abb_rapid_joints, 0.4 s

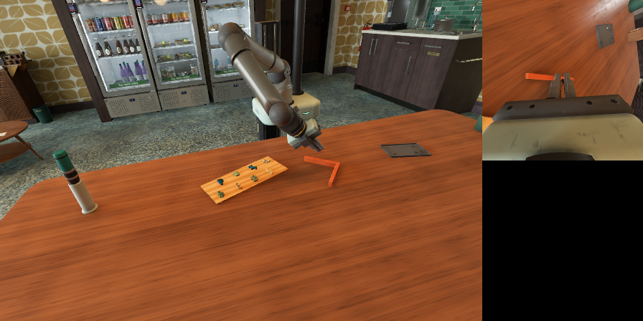R joints 57 57 52 105 0 49 7, 514 -17 72, -3 70 -72, 40 67 63, 6. Torso joints 471. Base. Camera 1220 -443 522, -84 15 -53, 22 97 -8
MoveAbsJ [57.3,57.2,52.0,104.7,-0.1,48.9,7.2], vmax, fine, tool0;
g_MoveTo 6.1;
Set_torso [470.5];
Set_base [0.0,0.0,0.0];

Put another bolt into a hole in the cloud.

MoveAbsJ [66.9,58.4,45.3,102.2,15.2,55.2,26.8], vmax, fine, tool0;
g_MoveTo 3.5;
Set_base [0.0,-0.1,0.0];
